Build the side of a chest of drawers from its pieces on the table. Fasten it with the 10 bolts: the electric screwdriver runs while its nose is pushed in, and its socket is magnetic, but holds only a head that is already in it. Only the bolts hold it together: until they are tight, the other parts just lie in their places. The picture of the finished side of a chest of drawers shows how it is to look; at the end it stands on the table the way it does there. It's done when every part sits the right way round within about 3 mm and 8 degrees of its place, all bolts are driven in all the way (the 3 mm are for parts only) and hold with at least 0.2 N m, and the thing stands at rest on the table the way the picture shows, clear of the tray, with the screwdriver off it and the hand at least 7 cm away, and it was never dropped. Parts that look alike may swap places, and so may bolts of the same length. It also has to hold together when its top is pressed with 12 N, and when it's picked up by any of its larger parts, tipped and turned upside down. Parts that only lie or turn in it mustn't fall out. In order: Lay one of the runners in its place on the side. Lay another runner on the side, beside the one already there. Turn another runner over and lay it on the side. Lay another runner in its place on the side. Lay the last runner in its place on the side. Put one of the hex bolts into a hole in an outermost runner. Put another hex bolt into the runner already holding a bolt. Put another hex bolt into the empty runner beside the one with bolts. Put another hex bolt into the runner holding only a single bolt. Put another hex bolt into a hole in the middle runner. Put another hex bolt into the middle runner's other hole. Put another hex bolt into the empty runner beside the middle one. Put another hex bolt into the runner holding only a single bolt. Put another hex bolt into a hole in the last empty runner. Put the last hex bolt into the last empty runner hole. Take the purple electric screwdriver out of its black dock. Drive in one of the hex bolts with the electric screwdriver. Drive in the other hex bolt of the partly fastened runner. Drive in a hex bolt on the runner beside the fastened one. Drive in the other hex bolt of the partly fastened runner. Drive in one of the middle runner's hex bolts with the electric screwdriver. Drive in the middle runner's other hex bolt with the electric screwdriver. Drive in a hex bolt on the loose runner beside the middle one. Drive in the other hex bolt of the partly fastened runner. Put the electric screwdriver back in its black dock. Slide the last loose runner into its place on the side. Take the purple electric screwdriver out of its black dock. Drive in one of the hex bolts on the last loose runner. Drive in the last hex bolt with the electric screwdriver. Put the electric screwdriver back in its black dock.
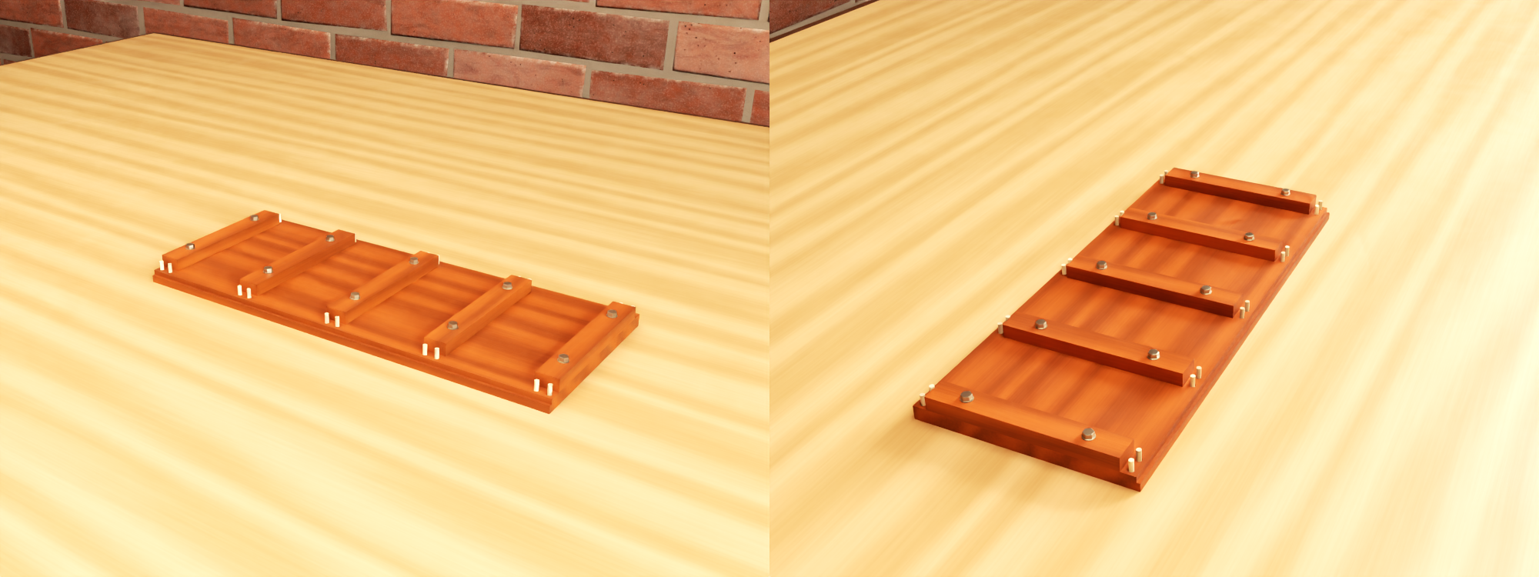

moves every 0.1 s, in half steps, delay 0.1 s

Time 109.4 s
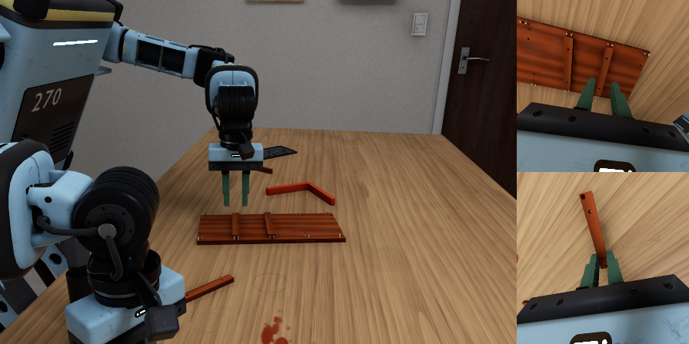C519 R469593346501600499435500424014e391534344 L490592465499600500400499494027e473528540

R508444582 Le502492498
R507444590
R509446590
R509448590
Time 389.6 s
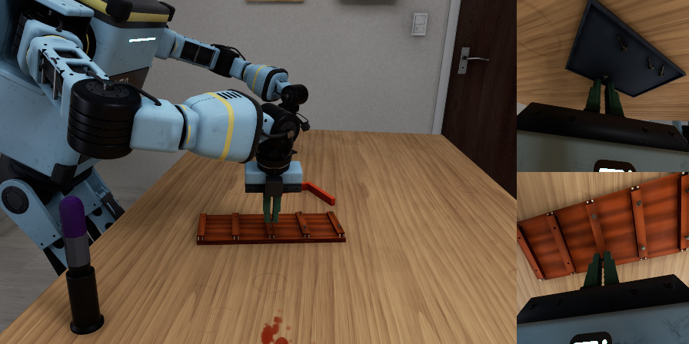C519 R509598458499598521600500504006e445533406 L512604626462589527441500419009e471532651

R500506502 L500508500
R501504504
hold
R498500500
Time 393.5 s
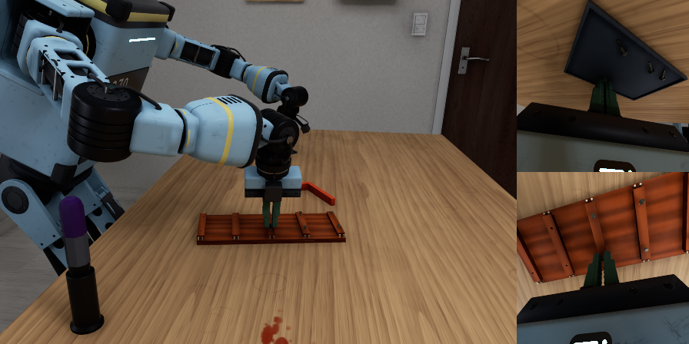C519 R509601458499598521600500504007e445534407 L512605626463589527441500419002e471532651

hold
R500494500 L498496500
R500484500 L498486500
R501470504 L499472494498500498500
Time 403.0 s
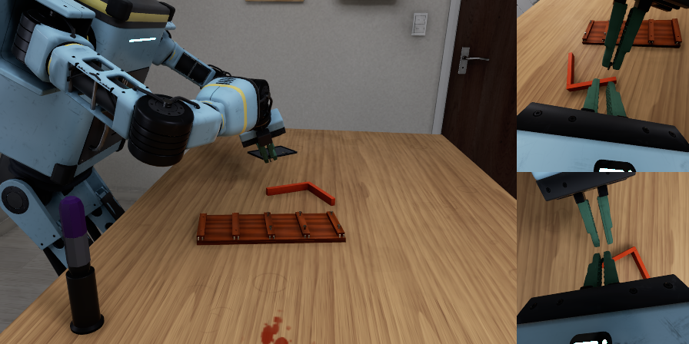C519 R508582521520583552594469512006e459541425 L511586534529558424405528485014e465550646

R467514416499500516500e459484438 L510508583512466547500
R461516403499500520500 L512514595515456552500
R458514400499498520500 L513514601517452552500
R458516400497498521500 L516512605517448550500e487464531
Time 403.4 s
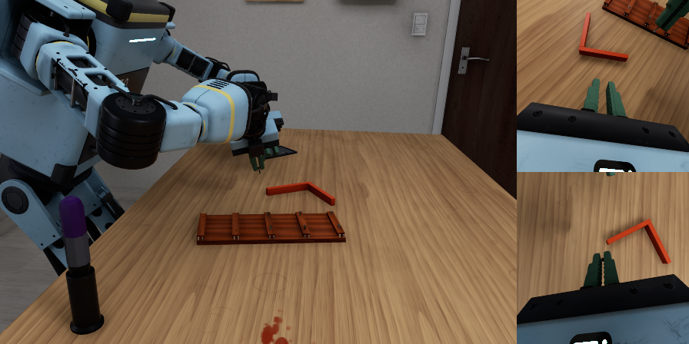C519 R500585502509585552598482512006e449538411 L514588554525575439409496458014e462543654

R458518400497500519500 L516512605518446546500
R461518403497500519500 L516512605520444543500
R464518409497500519500 L514510605521440541500
R474522431496500515500 L514510605523438537500
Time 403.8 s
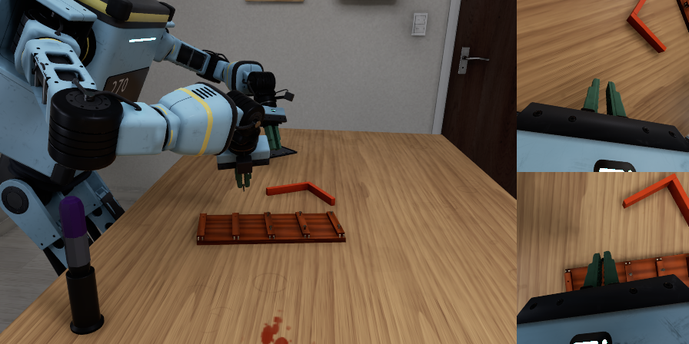C519 R491589481497586550599496512006e436535401 L517591576520590460440479423014e459537659

R485524458497500509500 L514510605524438532500
R493528481 L514510605523436528500
R497528494 L514510605524436524500e499480508
R500518500 L513510599525438518500
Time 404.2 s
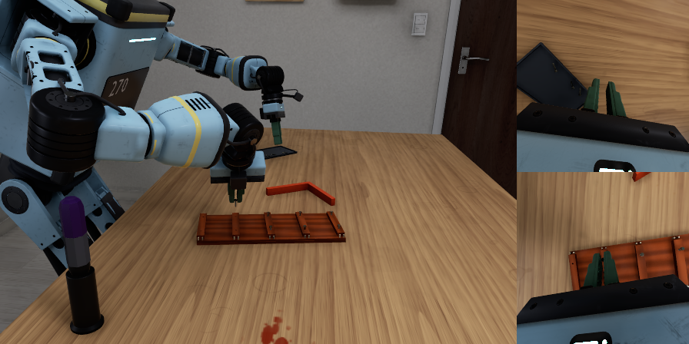C519 R489594475494587549599500512006e433536400 L520593599512598484486486402014e458533661

R500508500 L513508589525444514500
L507514564518460509500
L504520536511478504500
L500524514506490501500
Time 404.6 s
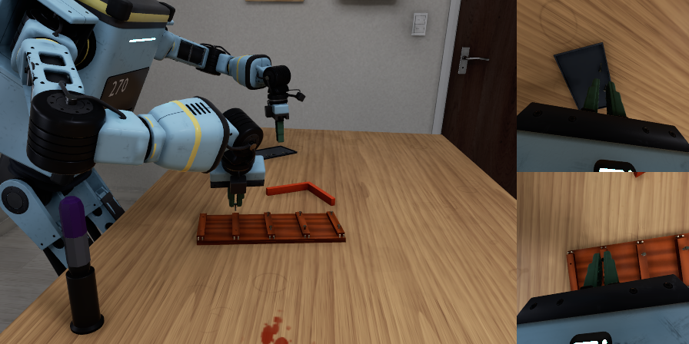C519 R489595475494587549599500512006e433536400 L522596613507600500518499402014e458532661

L501520504
L500512498500500500500
hold
hold
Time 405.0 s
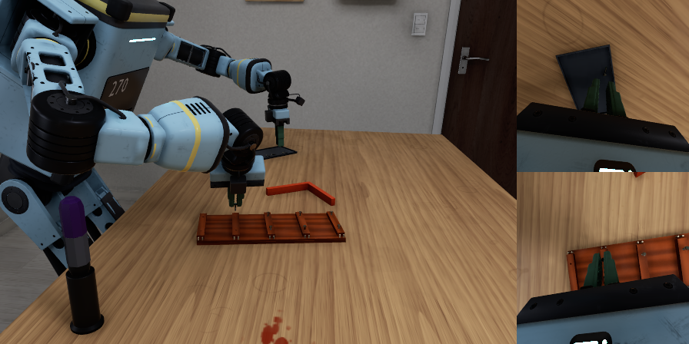C519 R489595475494587549599500512006e433536400 L522599613507600501519500402014e459533661

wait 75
L502502500
R500502500 L504506501
R500506498 L509512503
R501510496 L515518504
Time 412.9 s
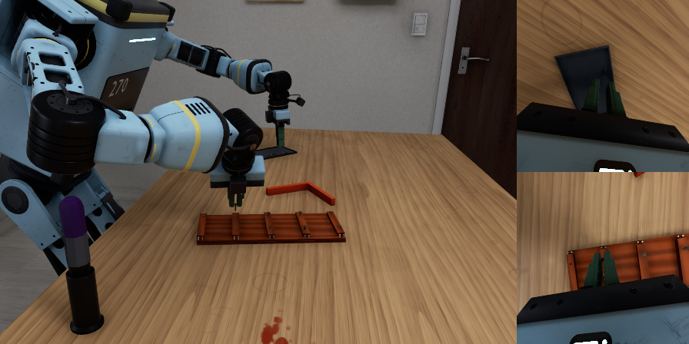C519 R489596475494587549599500512006e433536400 L523600614507600501519500402014e459534660

R501512496 L517522503
R500510498 L513518502
R500506498 L506514499
R500504498500500502500 L502510500
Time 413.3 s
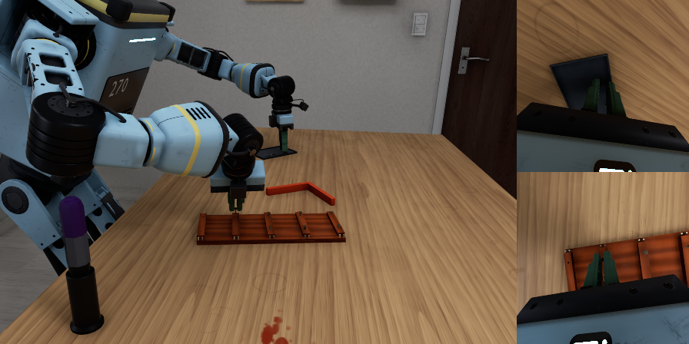C519 R489598474494587549599500512006e433537400 L525604614507600501519500402014e461536659

R500502500 L500508502
R501502504
R501504504 L499500504
R498504502 L498500511
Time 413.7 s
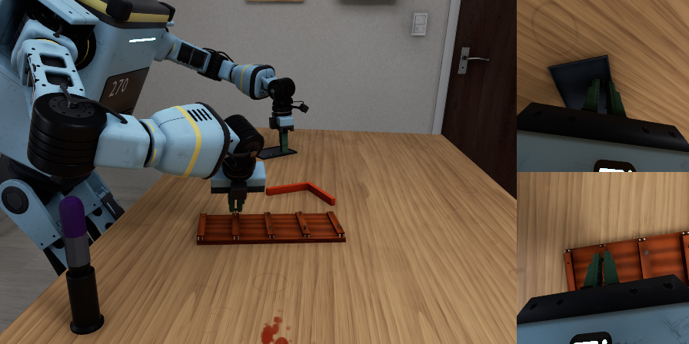C519 R489598475493587549599501512006e433538401 L525605614507600501519500402014e460536659

L496500513
R498500498 L496500515
R500500498 L498500513
R502500500 L499500508
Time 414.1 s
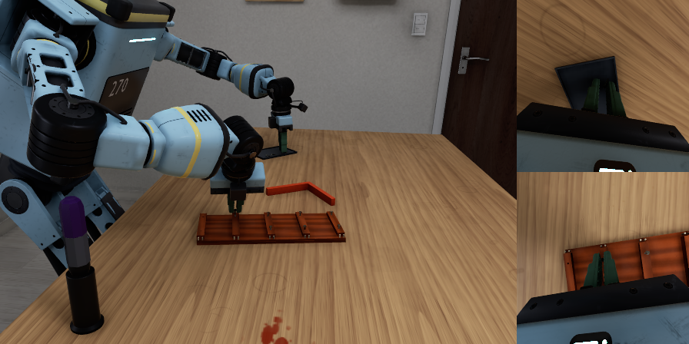C519 R489598474493587549599501512006e433538400 L525605617507600501519500402014e459535660

L499498504
R502500502 L500492500
L502488498
R500502500 L502486498
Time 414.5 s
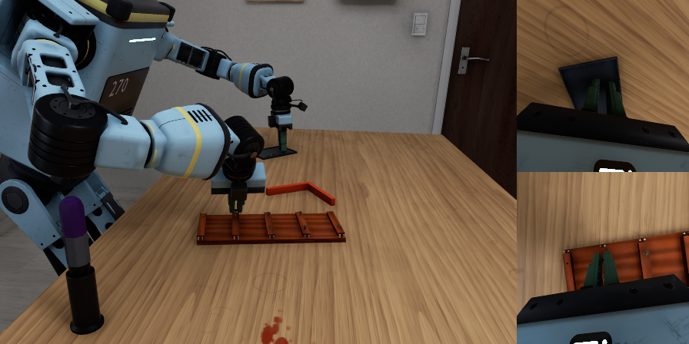C519 R489599475493587550599501512006e433538401 L525603618507600501519500402014e459535660

R498504500 L500488498
Re502494498
L500498500
hold
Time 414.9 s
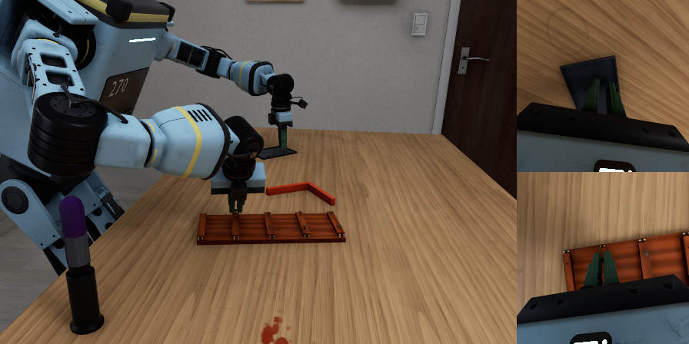C519 R489599475493587550599500512006e433537400 L525602617507600501519500402014e459534661

hold
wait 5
R498500500
R498498502
R500500502
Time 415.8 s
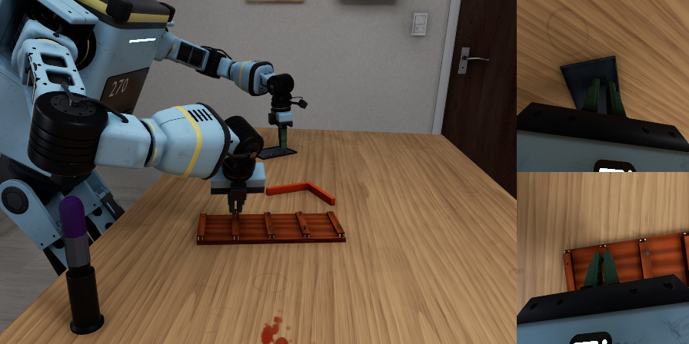C519 R489598475493587550599501512006e433537400 L525602617507600501519500402014e459534661

R500502500
R500502498
hold
R500500502
